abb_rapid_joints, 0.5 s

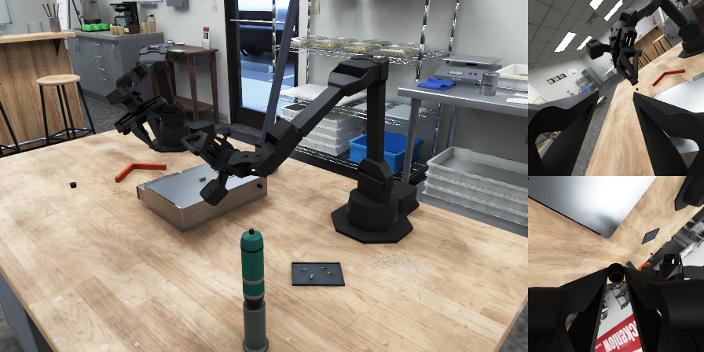R joints 45 28 63 34 53 -6, 430 27 224, 11 74 -67, -66 56 51, 18. L joints 14 6 117 106 70 11, 429 186 257, 19 -98 2, -73 -15 -67, 40. Camera 943 953 587, -64 -65 -41, -71 71 -2
T_ROB_R: MoveAbsJ [44.8,27.7,63.4,34.2,52.7,-6.3], vmax, fine, tool0;
T_ROB_R: g_MoveTo 17.6;
T_ROB_L: MoveAbsJ [14.2,6.4,117.4,105.7,70.3,11.4], vmax, fine, tool0;
T_ROB_L: g_MoveTo 39.8;

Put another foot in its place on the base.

T_ROB_R: MoveAbsJ [48.8,32.1,62.8,11.0,64.7,-2.2], vmax, fine, tool0;
T_ROB_R: g_MoveTo 14.2;
T_ROB_L: MoveAbsJ [2.5,3.8,118.6,83.8,65.6,9.6], vmax, fine, tool0;
